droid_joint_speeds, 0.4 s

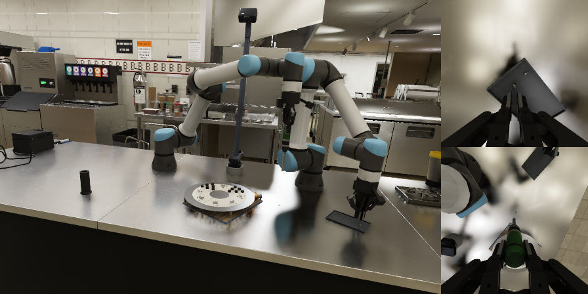R joints 57 35 44 79 90 -45, 344 264 351, 1 0 -100, 98 21 1, 30. L joints -43 3 136 137 91 156, 420 577 49, -3 -1 -100, 33 -94 0, 8. Camera 1476 230 532, -95 -21 -25, -23 97 5

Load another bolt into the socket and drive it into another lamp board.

[0.00, 0.00, 0.00, 0.00, 0.00, 0.00, 1.00, 0.01, 0.01, 0.00, 0.00, 0.00, 0.03, 0.89]
